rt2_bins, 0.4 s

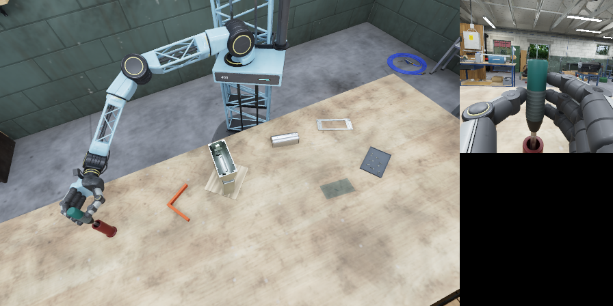R 970 -425 210, 88 45 15, 45 -89 1, 25, tips 0 -25 175, 30 23 178, 0 23 178, -30 22 178. Base. Camera 1110 251 970, -53 -20 -82, -21 97 -10

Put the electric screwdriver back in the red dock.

0 129 128 107 128 128 128 239 128 128 128 128 128 128 128 128 128 128 128 128 128 128 128
